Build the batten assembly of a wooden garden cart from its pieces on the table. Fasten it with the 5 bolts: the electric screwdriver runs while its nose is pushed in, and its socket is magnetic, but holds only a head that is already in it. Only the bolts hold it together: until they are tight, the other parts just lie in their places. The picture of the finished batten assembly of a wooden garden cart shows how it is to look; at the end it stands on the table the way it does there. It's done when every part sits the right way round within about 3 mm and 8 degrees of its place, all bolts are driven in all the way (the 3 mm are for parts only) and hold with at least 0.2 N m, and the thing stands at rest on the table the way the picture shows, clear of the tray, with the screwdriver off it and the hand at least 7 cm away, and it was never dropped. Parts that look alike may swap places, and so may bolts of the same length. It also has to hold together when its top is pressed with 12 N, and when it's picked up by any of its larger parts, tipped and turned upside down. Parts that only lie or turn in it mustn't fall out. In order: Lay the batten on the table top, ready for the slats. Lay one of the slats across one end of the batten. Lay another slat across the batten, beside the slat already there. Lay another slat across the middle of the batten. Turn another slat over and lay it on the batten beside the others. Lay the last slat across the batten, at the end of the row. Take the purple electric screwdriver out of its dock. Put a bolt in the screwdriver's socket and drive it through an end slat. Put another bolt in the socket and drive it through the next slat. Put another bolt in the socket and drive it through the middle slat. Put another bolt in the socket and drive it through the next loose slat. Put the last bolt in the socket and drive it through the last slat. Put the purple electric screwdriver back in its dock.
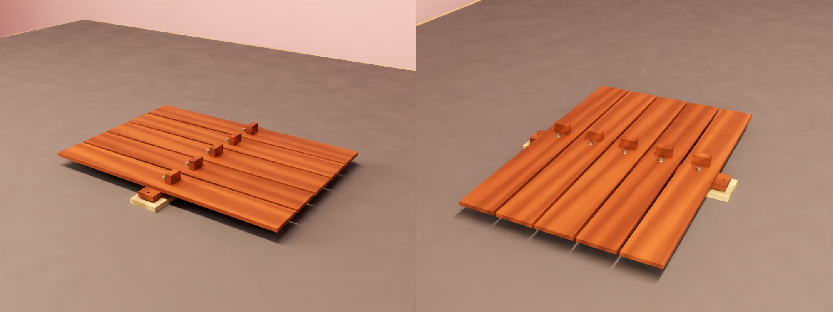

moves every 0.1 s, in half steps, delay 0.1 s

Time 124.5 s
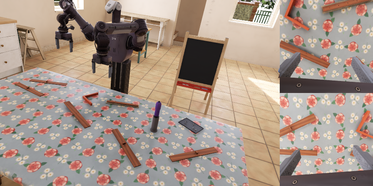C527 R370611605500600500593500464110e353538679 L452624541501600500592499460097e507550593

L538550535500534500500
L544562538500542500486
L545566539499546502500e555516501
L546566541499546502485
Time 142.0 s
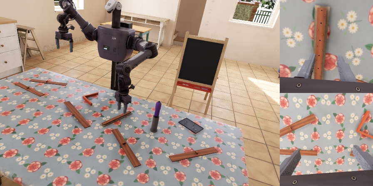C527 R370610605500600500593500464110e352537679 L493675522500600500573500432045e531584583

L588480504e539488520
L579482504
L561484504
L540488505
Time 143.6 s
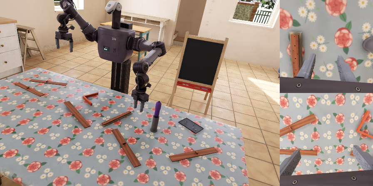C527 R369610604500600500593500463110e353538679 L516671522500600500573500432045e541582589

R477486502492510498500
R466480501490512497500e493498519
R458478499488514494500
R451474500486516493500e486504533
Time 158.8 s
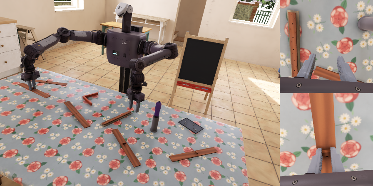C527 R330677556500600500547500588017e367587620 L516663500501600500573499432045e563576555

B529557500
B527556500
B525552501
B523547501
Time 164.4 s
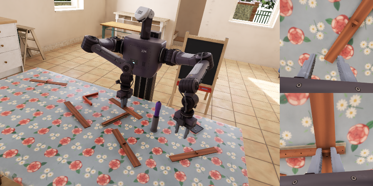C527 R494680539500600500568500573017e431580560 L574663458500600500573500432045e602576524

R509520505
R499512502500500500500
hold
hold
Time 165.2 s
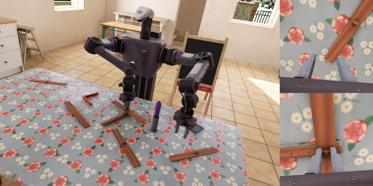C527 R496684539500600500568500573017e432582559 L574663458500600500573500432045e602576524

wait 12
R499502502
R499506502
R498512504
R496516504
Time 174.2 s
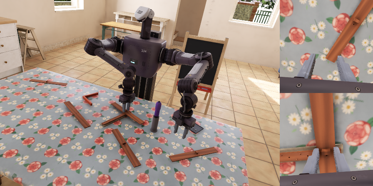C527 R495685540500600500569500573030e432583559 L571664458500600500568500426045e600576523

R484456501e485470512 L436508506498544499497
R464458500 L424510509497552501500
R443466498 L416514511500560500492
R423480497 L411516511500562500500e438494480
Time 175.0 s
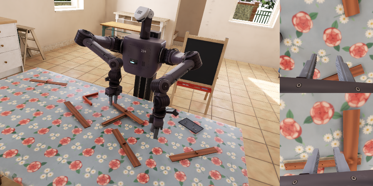C527 R467675538500600500569500573030e411574575 L536670460500600500486500401037e579576516

R405494497 L415516509500560500500
R403492496e460494552 L413514508500560500500e424522491
R403494496 L415514509499560502500
R406494495 L421516509499560502500
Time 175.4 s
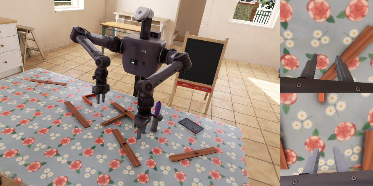C527 R445674536500600500569500573030e401574587 L516674461500600501443500418037e564579514

R408496496 L429512507498556499500e428522501
R407496493 L436510506498548499500
R405494492 L450508506499538502500
R404494494 L469506504499524502500
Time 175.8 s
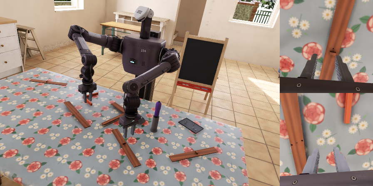C527 R424673534500600500569500573030e395574597 L502677462500600500416500445037e550582515

R406492495e491498522 L486502502500512500500
R406490495 L496500503
R405490492
R408492492
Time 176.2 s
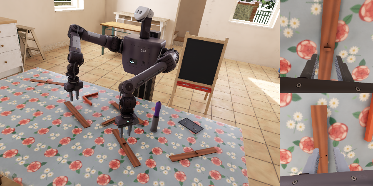C527 R402671533501600500569500573030e393574602 L500677462500600501413500450037e548583515

R414492492e497516496
R424494495
R441494497
R463494497
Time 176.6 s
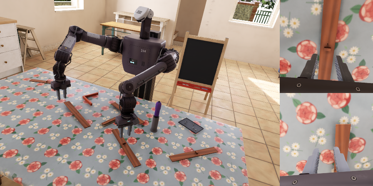C527 R384670531501600500569500573030e392577602 L499677462500600500413500450037e548583515

R482498500
hold
hold
hold
hold
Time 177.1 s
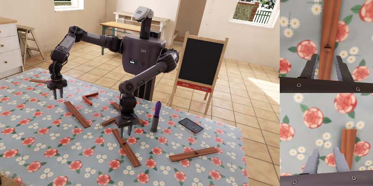C527 R382670531500600500569500573030e393577601 L500677462500600501414500450037e548583515

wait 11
L503500504
L504508502
L503518499
R502498501 L500534500e485538499
L500544500499502502500
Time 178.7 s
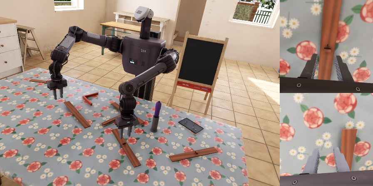C527 R382670531500600500569500573030e393577601 L499680462500600501414500450037e547586515

L502546501
L502538501
L503526504
L504514502
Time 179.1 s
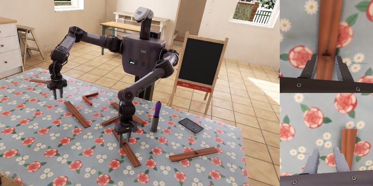C527 R382670531500600500569500573030e393577601 L499691462500600500413500451037e545592515

hold
L504500502
L504498502500500500463
hold
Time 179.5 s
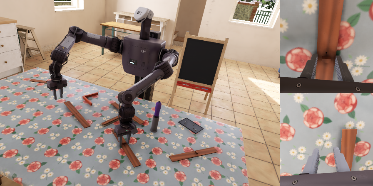C527 R382670531500600500569500573030e393577601 L499691461500600500413500451037e545593515

hold
hold
hold
hold
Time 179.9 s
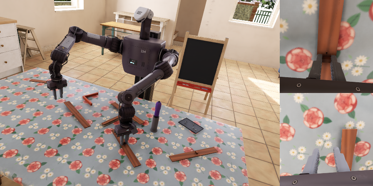C527 R382670531500600500569500573030e393577601 L499691461500600500413500451017e545593515

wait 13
L503492504
L503484504
L504468504
L504454506
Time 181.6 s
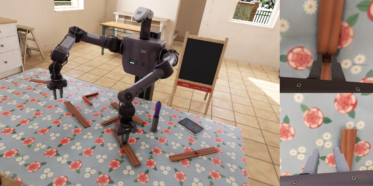C527 R382670531500600500569500573030e393577601 L499686462499600500413500451017e546591515

L503450517500498500500
L500452531500496500500
L495462549500494500500
L493478566500492500500
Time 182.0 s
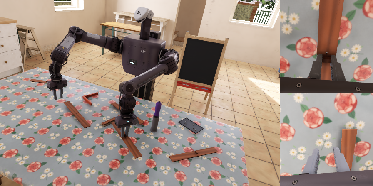C527 R382670531500600500569500573030e393577601 L498678468499600500414499448017e552583514

L492490579501490498500
L489494584502490501500
L489500588502490501500
L490502591500488500500
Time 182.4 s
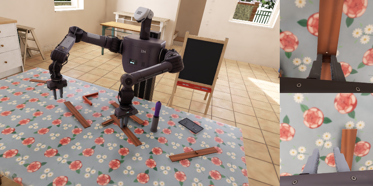C527 R382670531500600500569500573030e393577601 L495677489500600500420500441017e560582514

L491500589500488500500
L490498587502490501500e497492501
L492498588503490499500
L492498590501490498500e488494501
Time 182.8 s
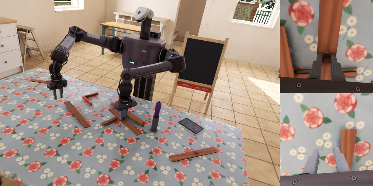C527 R382670531500600500569500573030e393577601 L492677506500600500424500435017e561581514

L492500590500490500500
L490498587500490500500
L491506576502490501500
L492514565502492501500
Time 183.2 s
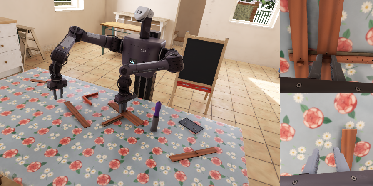C527 R382670531500600500569500573030e393577601 L490677524500600500430500429017e558582514

L494522546500496500500
L497524528500498500500
L499520515
L502514505
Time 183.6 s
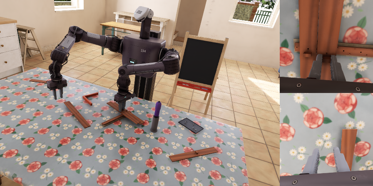C527 R382670531500600500569500573030e393577601 L488683532500600500431500427017e554585514

Le495498502
hold
L502498501
hold
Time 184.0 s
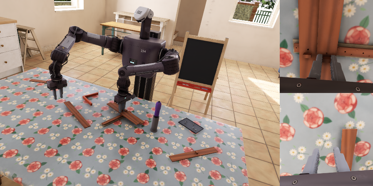C527 R382670531500600500569500573030e393577601 L488683532500600500431500427017e553585514

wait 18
L502500501
L501504503
L501508503
L501512503
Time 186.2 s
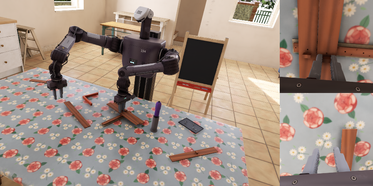C527 R382670531500600500569500573030e393577601 L488685532500600500431500427017e553586514

L501516503
L501514503
L502510501
L502506501
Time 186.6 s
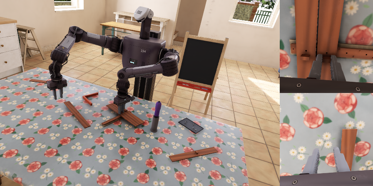C527 R382670531500600500569500573030e393577601 L488688532500600500431500427017e552588514

L502504501
hold
hold
R502498501
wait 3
L502504501499498502515
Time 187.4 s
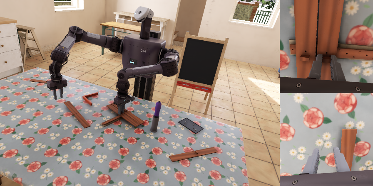C527 R382670531500600500569500573030e393577601 L488688532500600500431500427017e552588514

L502504501499498502513
L502502501500500500500
hold
hold
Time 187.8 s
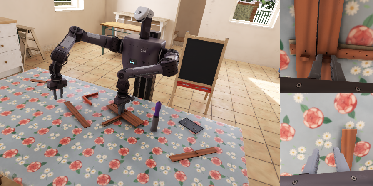C527 R382670531500600500569500573030e393577601 L488688532500600500432500427030e552588514

hold
hold
hold
hold
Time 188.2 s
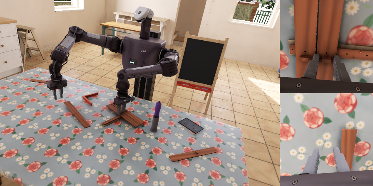C527 R382670531500600500569500573030e393577601 L488688532500600500432500427030e552588514

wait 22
L504492502
L504484502
L502474501
L502466501
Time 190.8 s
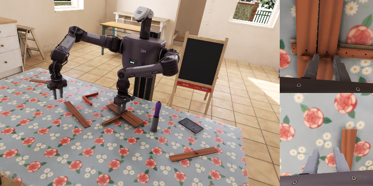C527 R382670531500600500569500573030e393577601 L488685532500600500432500427030e553586514

L502462501
L502464501e500466504
L502472501e496462507
L502482501
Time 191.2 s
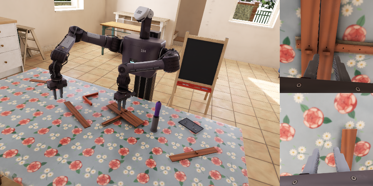C527 R382670531500600500569500573030e393577601 L488678532500600500432500427030e553580515

L503490504
hold
hold
hold
hold
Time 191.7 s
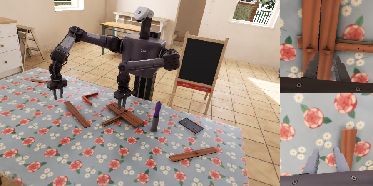C527 R382670531500600500569500573030e393577601 L488677532500600500432500427030e553579515

hold
Le496494503
R504490502e504490493 L502492501
R504478502e504476493 L502478501
R504464502e502466492 L502466501e498470499
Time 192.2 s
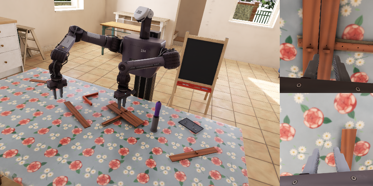C527 R382667531500600500569500573030e393574601 L488673532500600500432500427030e553575515

R504454502e502458492 L504456502e498460499
R502446501e502448492 L504448500e498450499
R502440501e502442492 L502440501e498442499
R504434502e500438491 L502436501e496438498
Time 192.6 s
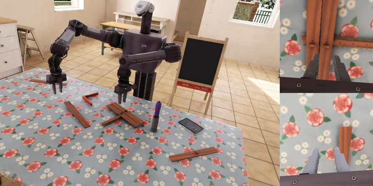C527 R382657531500600500569500573030e393563601 L488663532500600500432500427030e553564516

R504432502e500436491 L502434501e497436496
R502434501e496436489 L504436502e496438494
R502440501e494440490 L504440502e495440493
R504450502e492448489 L504450502e494448490
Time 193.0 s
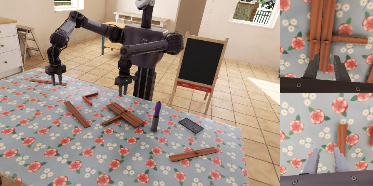C527 R382641531500600500569500573030e394549602 L488647532500600500432500427030e554550517

R504460502e490458488 L502460501e492460489
R502470501e490470488 L502472501e493472487
R502484501e492482489 L502486501e494486490
hold
